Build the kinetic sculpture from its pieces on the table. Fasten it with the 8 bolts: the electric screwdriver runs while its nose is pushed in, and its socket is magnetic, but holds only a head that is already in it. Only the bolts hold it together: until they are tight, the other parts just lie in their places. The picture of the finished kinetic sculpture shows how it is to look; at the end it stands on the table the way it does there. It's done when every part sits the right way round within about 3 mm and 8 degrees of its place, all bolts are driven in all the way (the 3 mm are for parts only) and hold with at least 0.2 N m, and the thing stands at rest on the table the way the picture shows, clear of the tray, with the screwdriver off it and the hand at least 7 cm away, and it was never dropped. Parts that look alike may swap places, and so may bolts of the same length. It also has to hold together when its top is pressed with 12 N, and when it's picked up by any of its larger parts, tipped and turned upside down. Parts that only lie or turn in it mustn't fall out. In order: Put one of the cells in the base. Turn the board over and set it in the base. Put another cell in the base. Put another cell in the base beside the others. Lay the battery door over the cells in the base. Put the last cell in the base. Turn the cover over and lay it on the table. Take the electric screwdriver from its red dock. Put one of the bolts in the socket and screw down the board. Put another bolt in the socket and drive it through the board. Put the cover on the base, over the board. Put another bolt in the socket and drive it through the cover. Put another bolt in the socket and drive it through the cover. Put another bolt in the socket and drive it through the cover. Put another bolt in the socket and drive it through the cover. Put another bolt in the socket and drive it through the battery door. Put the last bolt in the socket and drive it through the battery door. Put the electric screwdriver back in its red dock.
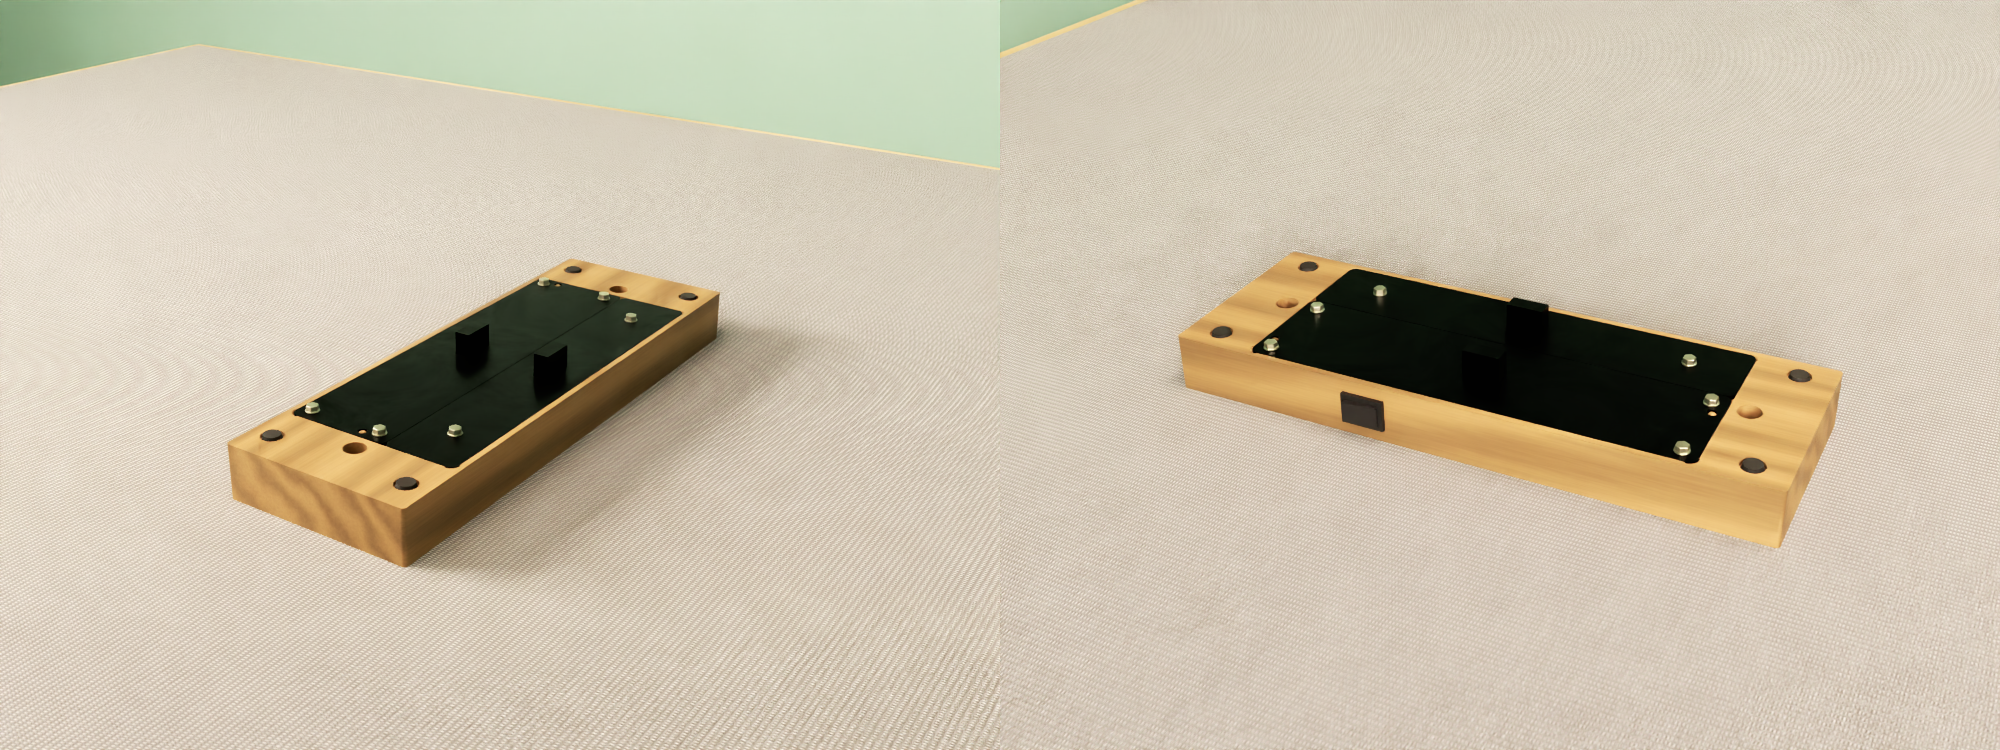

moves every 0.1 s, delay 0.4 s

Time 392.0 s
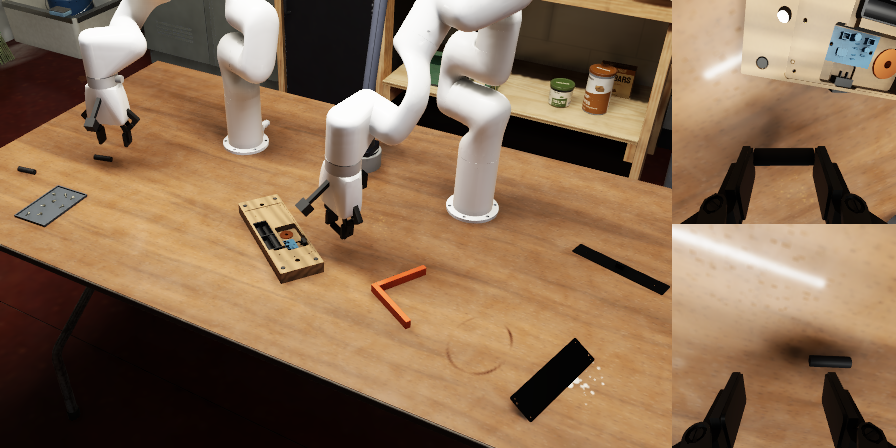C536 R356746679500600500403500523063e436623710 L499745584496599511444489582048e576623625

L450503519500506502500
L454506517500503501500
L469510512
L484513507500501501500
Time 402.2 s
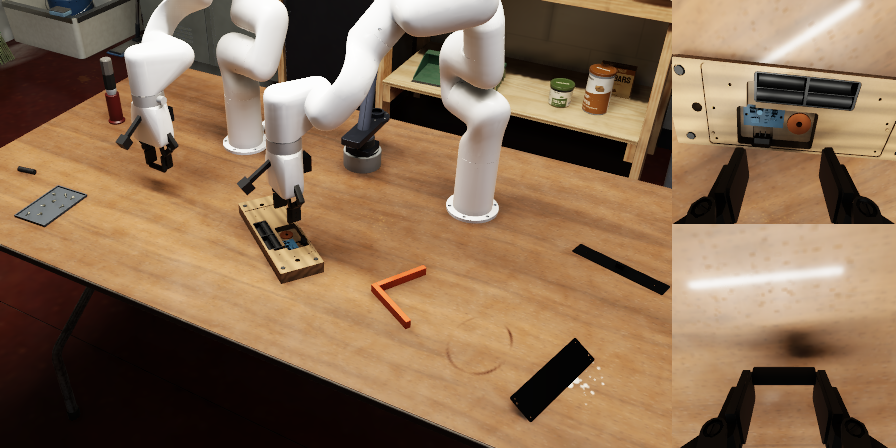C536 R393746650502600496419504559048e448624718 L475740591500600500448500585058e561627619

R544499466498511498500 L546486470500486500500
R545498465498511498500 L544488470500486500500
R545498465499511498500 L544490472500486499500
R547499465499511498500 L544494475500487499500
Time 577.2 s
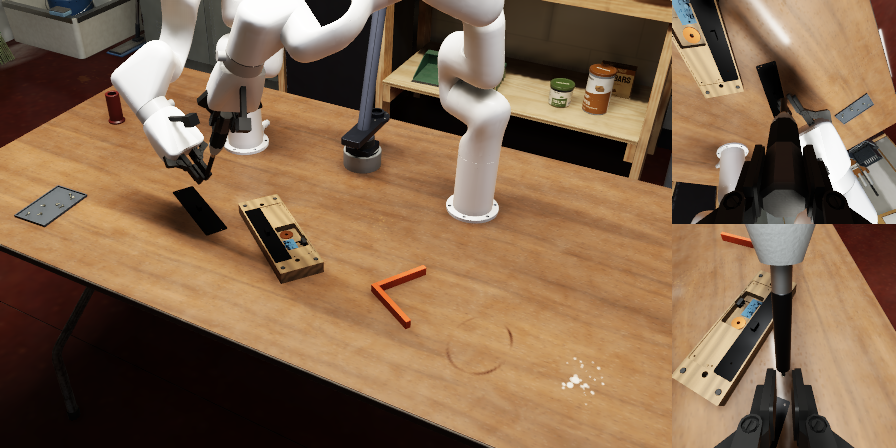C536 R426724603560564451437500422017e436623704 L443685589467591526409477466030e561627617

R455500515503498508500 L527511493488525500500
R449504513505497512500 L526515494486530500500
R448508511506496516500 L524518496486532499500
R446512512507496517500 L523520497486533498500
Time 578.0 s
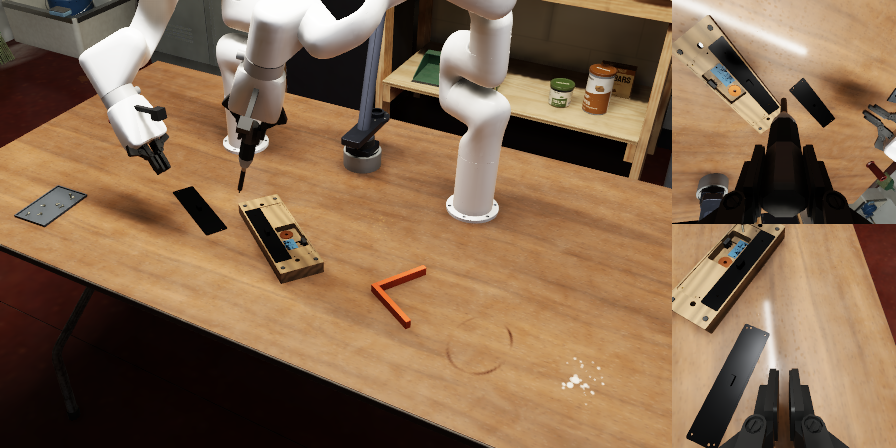C536 R400724612547578459441494419008e434623704 L458690585479596518405475520030e567625620

R446516513509495517500 L522522498491534494500
R448514511509495517500 L518522498492533495500
R446515512509495517500 L514526499495525495500
R449515511509495516500 L510527498498512497500
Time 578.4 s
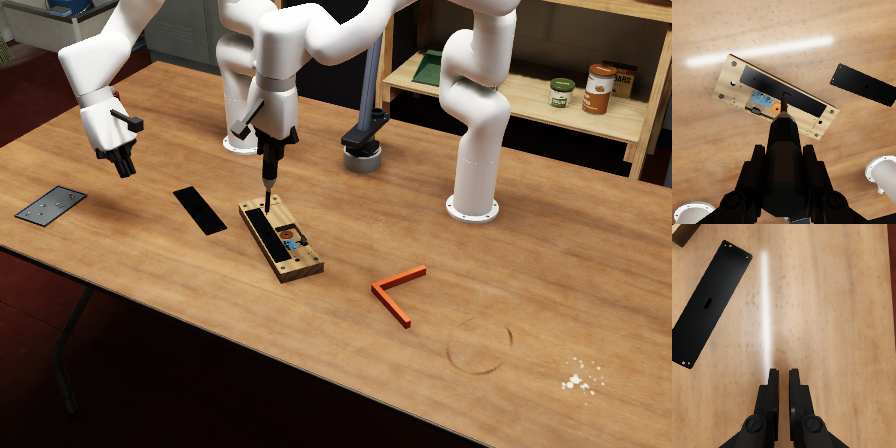C536 R378731617529591472449490415008e429624699 L468699583491599508426487567030e570624622

R447515512510495516500 L506525499499505499500
R447515512510495516500 L502520499
R449517510510495516500 L499510499
R451520508510495516500
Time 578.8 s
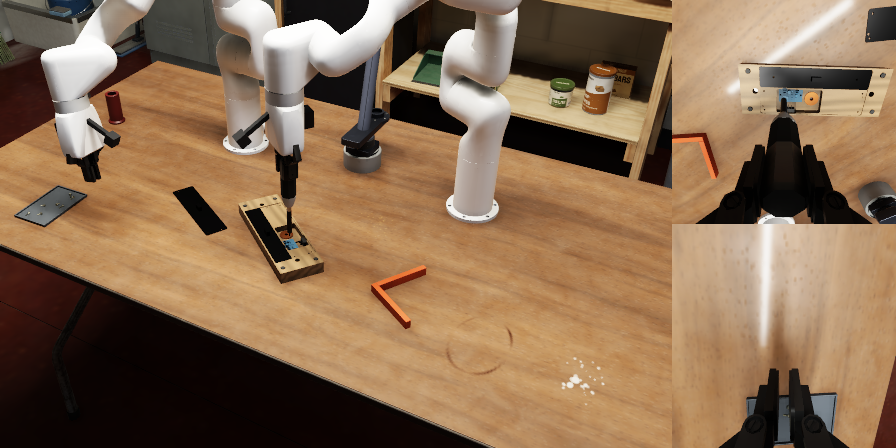C536 R355737623508599486458490410008e423626692 L475709582499600501459499591030e571624623

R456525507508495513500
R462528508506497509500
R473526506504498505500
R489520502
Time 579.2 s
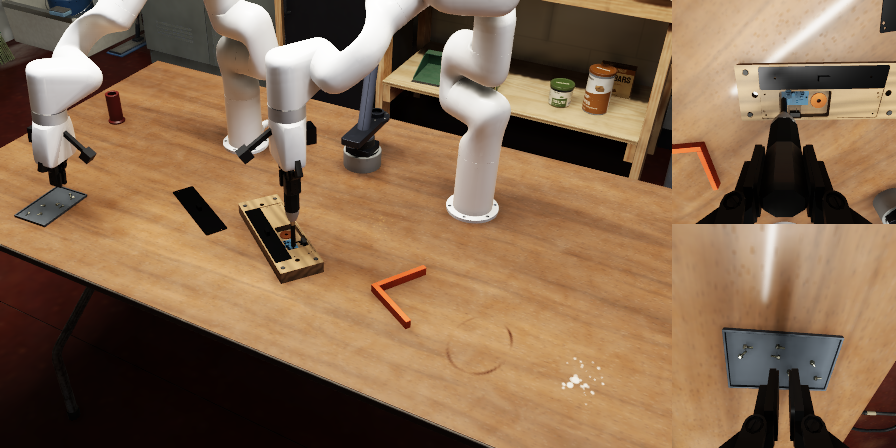C536 R333744628487599500466496406008e415630683 L476717581500600500461500592030e570624622

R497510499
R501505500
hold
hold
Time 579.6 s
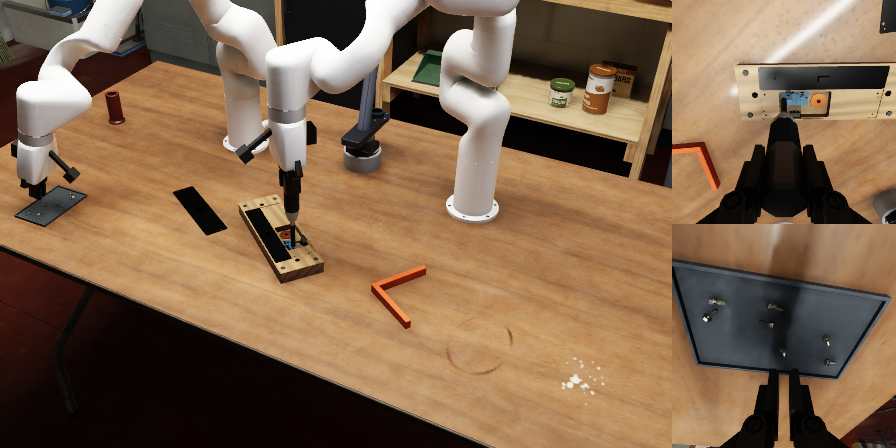C536 R319755631476597508471501404008e407638674 L476717581500600500461500592030e570624622

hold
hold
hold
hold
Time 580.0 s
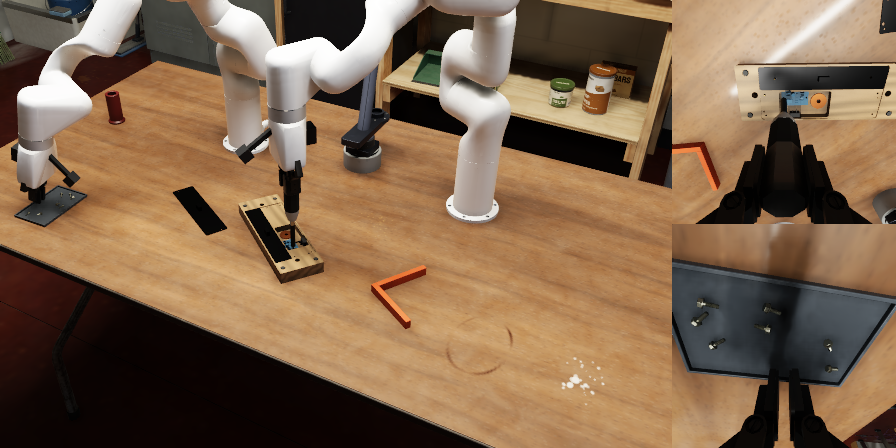C536 R319756631476597508471500404008e406639673 L476717581500600500461500592030e570624622

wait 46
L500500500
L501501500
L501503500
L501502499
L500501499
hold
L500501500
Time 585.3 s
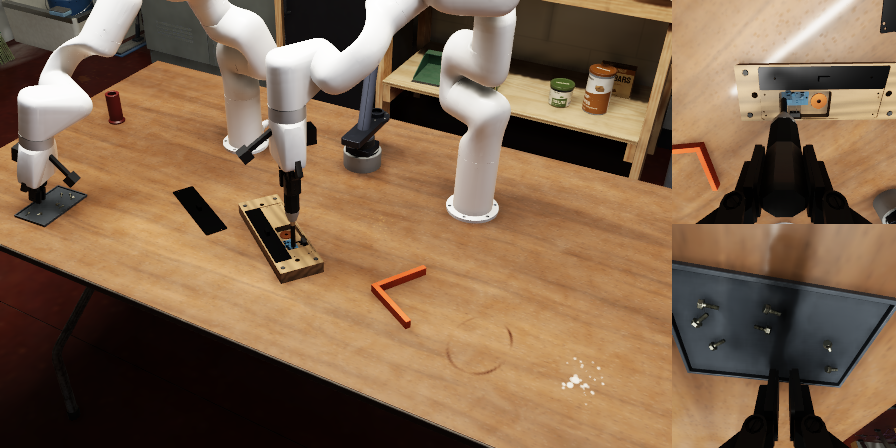C536 R319756631476597507471500404008e406639673 L476717581500600500461500592030e570624622

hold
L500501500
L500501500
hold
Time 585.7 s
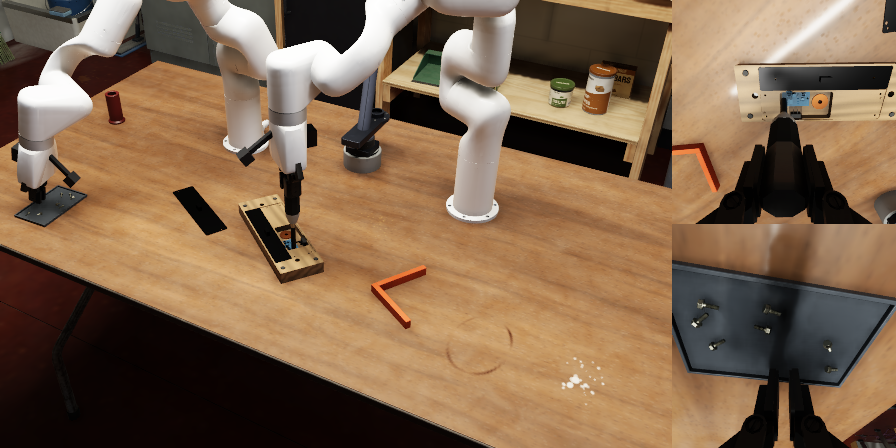C536 R319756631476597507471500404008e406639673 L476718581500600500461500592030e570624622

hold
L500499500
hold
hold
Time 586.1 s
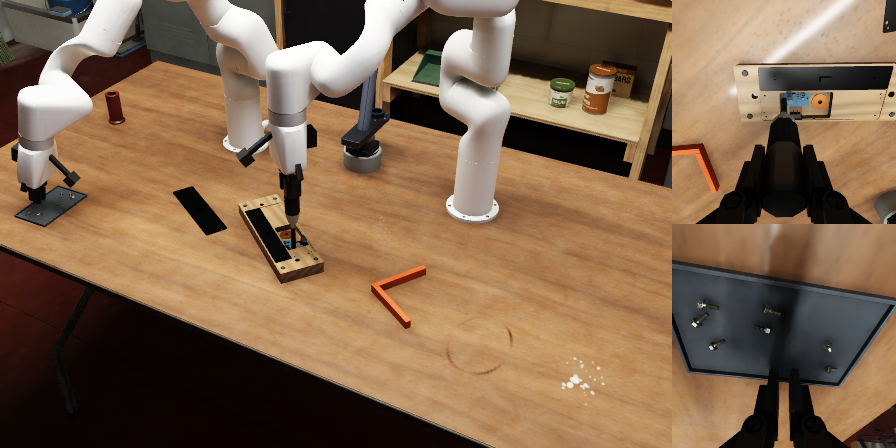C536 R319756631476597507471500404008e406639673 L476719581500600500461499592030e569624622

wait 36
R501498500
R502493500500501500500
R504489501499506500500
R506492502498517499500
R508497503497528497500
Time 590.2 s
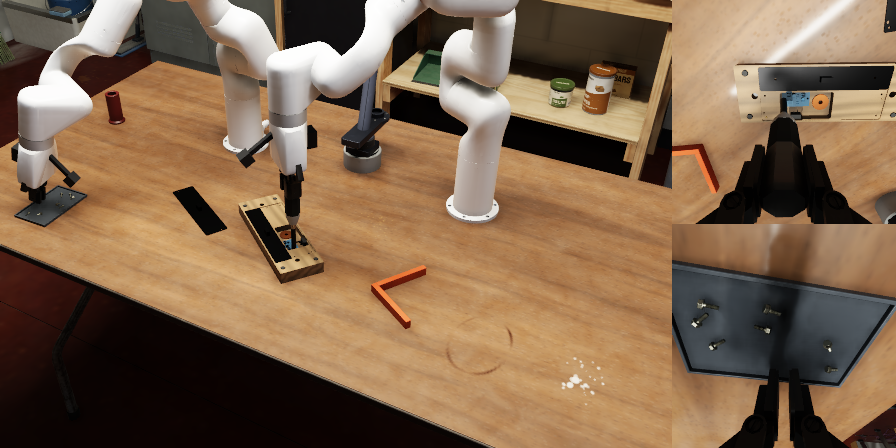C536 R319756631476597507471500404008e406639673 L476719581500600500461500592030e570624622

R507498501497533497500
R506498502498536497500
R508500502500536497500
R508500503501536497500
